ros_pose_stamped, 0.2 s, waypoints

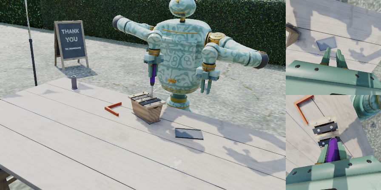R 417 -8 266, 0 0 -100, -93 37 0, 28. L 418 311 239, 0 0 -100, 1 100 0, 20. Base. Camera 1628 649 692, -80 -47 -38, -52 85 4
right_pose: {position: {x: 0.4174, y: -0.0078, z: 0.2658}, orientation: {x: 0.559, y: -0.829, z: 0.001, w: 0.001}}
right_gripper: {position: 0.0282}
left_pose: {position: {x: 0.4176, y: 0.3108, z: 0.2388}, orientation: {x: -0.004, y: -1.000, z: -0.002, w: 0.002}}
left_gripper: {position: 0.0196}
base: {forward: 0.0000, left: 0.0000, turn_left: 0.000}

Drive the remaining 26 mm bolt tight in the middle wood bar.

right_pose: {position: {x: 0.4179, y: -0.0077, z: 0.2624}, orientation: {x: 0.559, y: -0.829, z: 0.000, w: 0.001}}
right_gripper: {position: 0.0000}
left_pose: {position: {x: 0.4183, y: 0.3110, z: 0.2385}, orientation: {x: -0.004, y: -1.000, z: -0.002, w: 0.002}}
left_gripper: {position: 0.0201}
